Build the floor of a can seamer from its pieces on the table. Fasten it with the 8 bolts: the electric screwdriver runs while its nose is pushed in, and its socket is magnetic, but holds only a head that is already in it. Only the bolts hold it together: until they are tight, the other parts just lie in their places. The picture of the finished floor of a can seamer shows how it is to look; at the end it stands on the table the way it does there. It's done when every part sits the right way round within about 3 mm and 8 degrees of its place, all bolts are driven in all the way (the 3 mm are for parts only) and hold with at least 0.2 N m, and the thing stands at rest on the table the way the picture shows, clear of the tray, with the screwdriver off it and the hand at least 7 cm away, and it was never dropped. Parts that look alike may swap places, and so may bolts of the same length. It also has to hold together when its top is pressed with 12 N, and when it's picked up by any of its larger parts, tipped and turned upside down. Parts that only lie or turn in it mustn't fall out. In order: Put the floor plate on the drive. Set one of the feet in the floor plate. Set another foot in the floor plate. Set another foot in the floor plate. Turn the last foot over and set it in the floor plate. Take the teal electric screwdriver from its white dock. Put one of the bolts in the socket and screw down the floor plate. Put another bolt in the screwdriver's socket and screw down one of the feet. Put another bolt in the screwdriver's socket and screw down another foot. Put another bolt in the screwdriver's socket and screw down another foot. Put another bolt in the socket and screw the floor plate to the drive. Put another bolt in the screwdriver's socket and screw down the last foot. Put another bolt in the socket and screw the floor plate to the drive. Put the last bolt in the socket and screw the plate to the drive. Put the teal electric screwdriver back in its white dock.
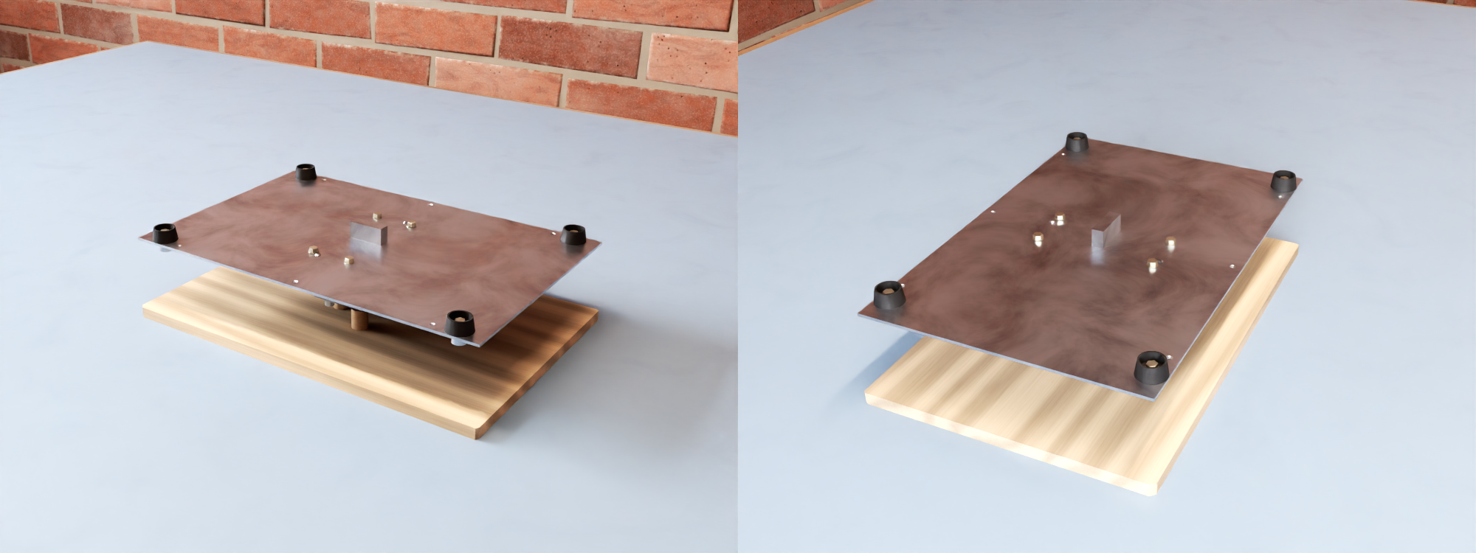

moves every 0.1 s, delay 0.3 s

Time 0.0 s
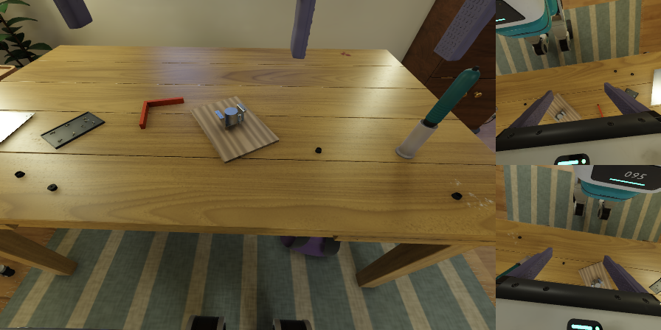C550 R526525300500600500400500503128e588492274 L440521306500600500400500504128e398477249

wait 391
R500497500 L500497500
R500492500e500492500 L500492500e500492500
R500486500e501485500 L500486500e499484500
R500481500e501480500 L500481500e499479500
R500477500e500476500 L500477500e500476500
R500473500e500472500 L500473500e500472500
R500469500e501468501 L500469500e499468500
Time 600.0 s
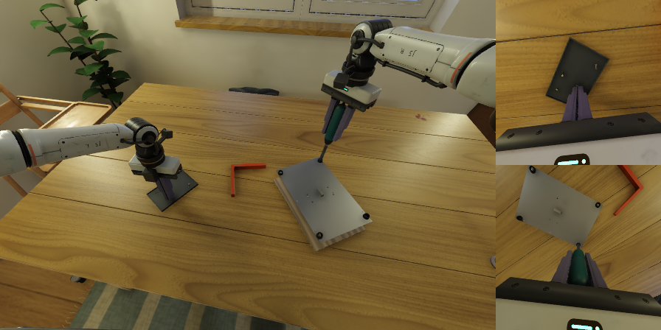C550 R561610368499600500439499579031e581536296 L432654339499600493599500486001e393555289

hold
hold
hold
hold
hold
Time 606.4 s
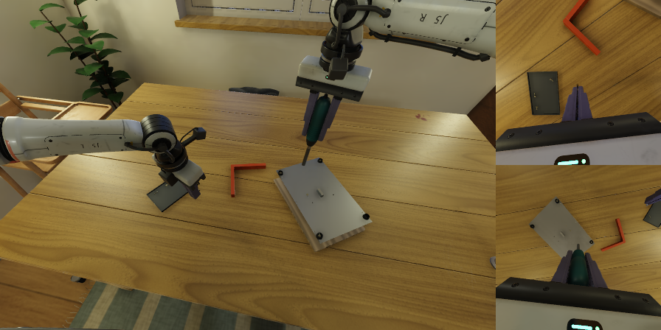C550 R537592346499600500410499544031e588523291 L458640332508599512579501438001e391548289

R465495468499481501500 L521499496509513489500
R465497469499481501500 L521499496508513488500
R467499470500482500500 L520498495508513488500
R472502474500485500500 L520497495508512488500
R482509483499491500500 L520497495507512487500
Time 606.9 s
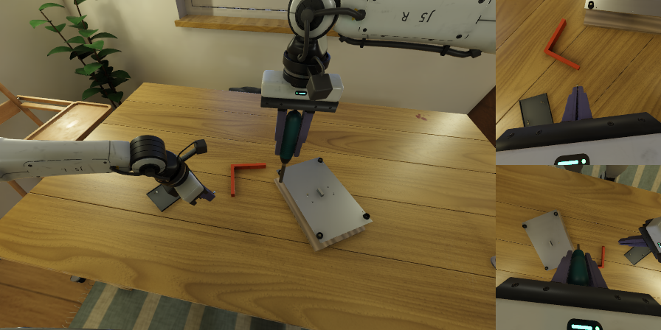C550 R517589329500600500400500509031e583519292 L470638330531592525561501421001e385551284

R491515492499496500500 L521497493506513487500
R497510498e499502501 L521498493506513487500e498501498
L520498492505513487500
L520497493504513487500e500512496
L519497493504512487500
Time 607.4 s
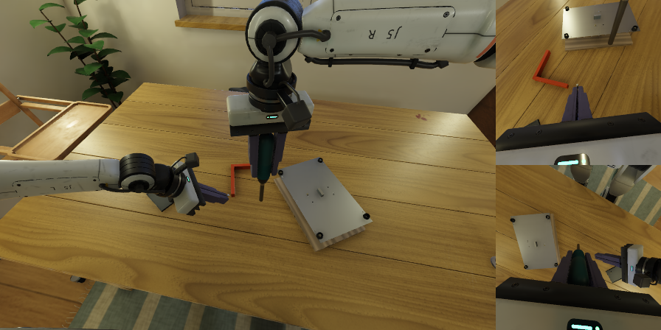C550 R505593317500600499401500486031e576520294 L481637327557578526540501408001e381555279

R500500500 L519497492503512486500
L519497492503513486500
L520495491503514485500
L520495491502513485500
L519495491501512486500
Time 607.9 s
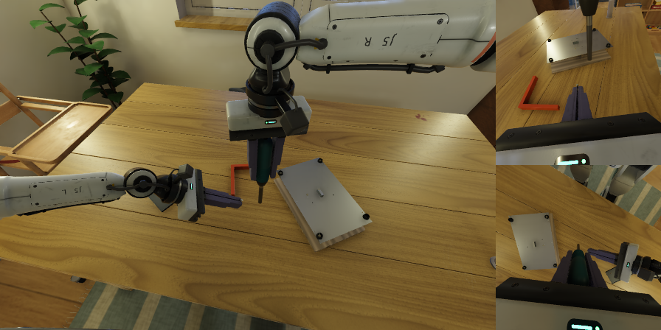C550 R505594317500600499401500486031e576520294 L492637323579560514518500402001e382565275

L518496491500512486500
L514497492500510489500
L510497494500507492500
L505498497
L502500499500501499500
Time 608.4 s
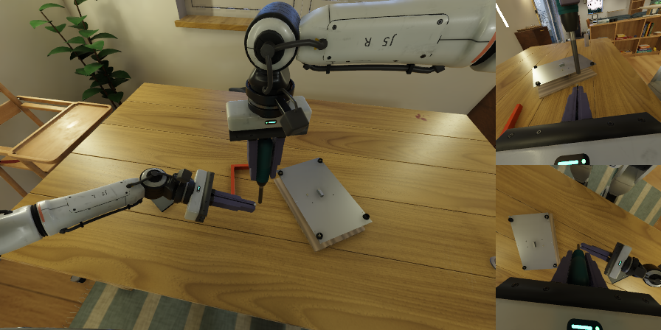C550 R505594317500600499401500486031e576520294 L502634318593536494494500400001e390583272

hold
hold
hold
hold
hold
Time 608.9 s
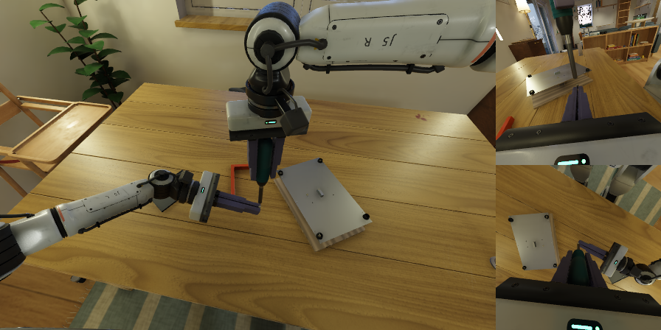C550 R505595317500600499401500486031e576520294 L505633316595529488487501401001e394587272

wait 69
R500500500
R500505500
R501510499
R500509499
R500506499 L500499500
R500504499
R500503500500501501500
R500502500500513501500
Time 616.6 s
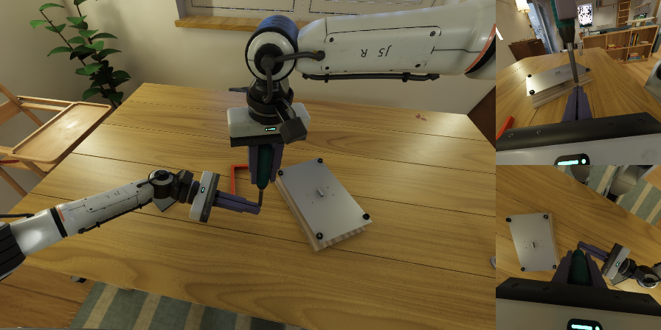C550 R505598317500600499401500486031e576522295 L505633316595529488487501401001e394587272

R500501500500526500500
R499499500500533500500
R499499500500534500500
R499499500500534500500e498492498
R499499500500535501500
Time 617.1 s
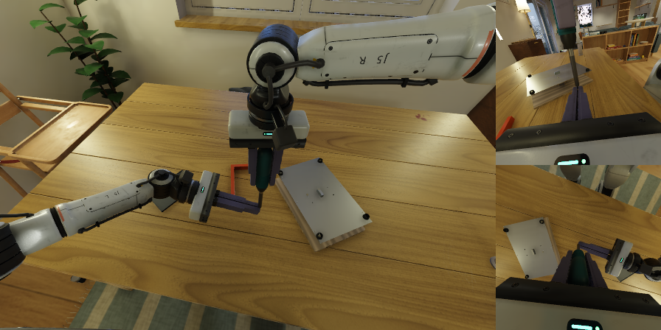C550 R505600317499600499400500506031e576522295 L505633316595529488487501401001e394587272

R499499500500535501500
R499499500500534501500
R500499500500534501500
R500499500500534501500
R500499500500535500500e497492498
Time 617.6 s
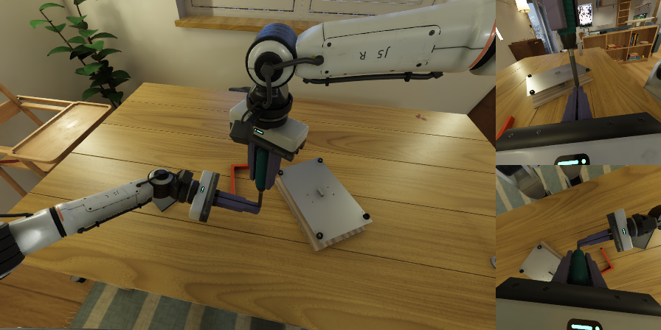C550 R505600317499600500424500566031e575519294 L505633316595529488487501401001e394586272

R500499500500535500500
R500499500501534500500
R500499500501534500500
R500499500500534500500
R500499501500533500500
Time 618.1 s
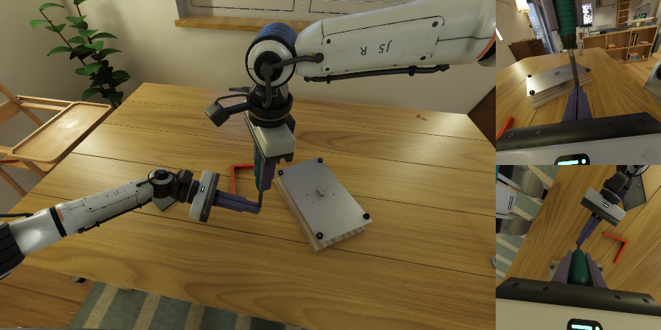C550 R505600317499600500480500598031e575516293 L505633316595529488487501401001e394586272

R499499500500522500500e496493498
hold
R500499500
hold
hold
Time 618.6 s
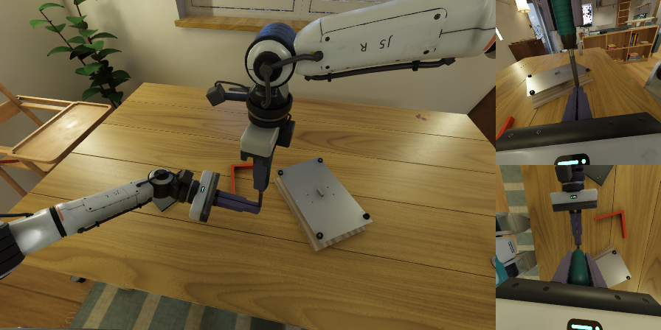C550 R505599317500600500536500593031e573512292 L505633316595529488487501401001e394586272

hold
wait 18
R500499500501498500500
R500500500501495500500
R500500500500492500500
R500501500500491500500
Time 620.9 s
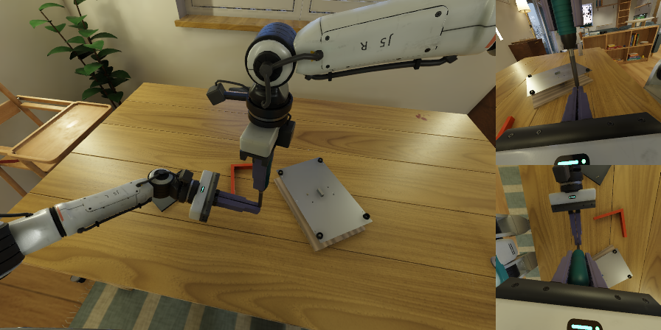C550 R505599317500600500537500593031e573512292 L505633316595529488487501401001e394586272

R500501500500493500500
R501501500500496500500
L500499500500500499515
L500499500500500499507
hold
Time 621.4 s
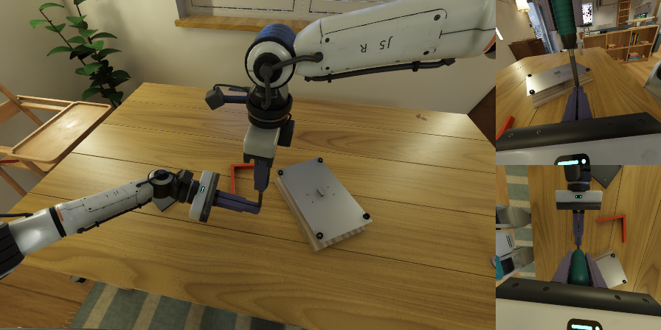C550 R505600317500600500525500597031e573513292 L505633316595529488487501401001e394586272

R500500500
hold
hold
R500498500
R500495500
